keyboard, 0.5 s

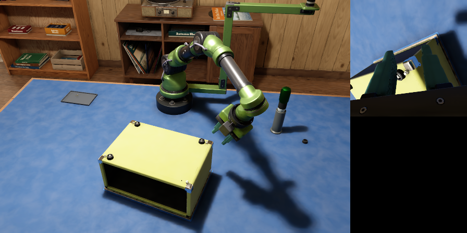R 140 639 729, -27 87 42, 63 49 -60, 37. Camera 814, -1 61 79, 100 1 0

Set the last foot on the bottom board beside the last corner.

> d97 f60 w38 i7 q41 l16
